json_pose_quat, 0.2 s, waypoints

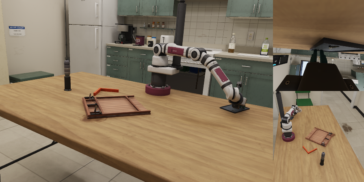R -22 528 16, -87 13 -47, -15 -99 0, 10. Camera 1334 661 406, -82 -51 -26, -54 84 5
{"arm": {"position": [-0.022, 0.528, 0.016], "rotation": [0.036, -0.856, 0.064, 0.512], "gripper": 0.010}}

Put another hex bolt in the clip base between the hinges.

{"arm": {"position": [-0.021, 0.527, 0.018], "rotation": [0.035, -0.857, 0.064, 0.509], "gripper": 0.000}}
